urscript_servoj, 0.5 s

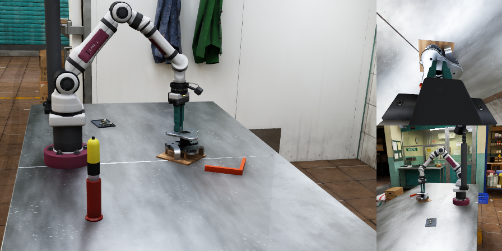R joints -3 32 103 -15 50 -142, 408 16 866, 2 -2 -100, 74 68 0, 13. Camera -17 -1705 1391, 25 93 -28, 97 -25 4
servoj([-0.0498, 0.5621, 1.8030, -0.2606, 0.8808, -2.4783])
rq_move(213)

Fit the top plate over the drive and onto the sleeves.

servoj([-0.0524, 0.5723, 1.8127, -0.2593, 0.8522, -2.4617])
rq_move(255)
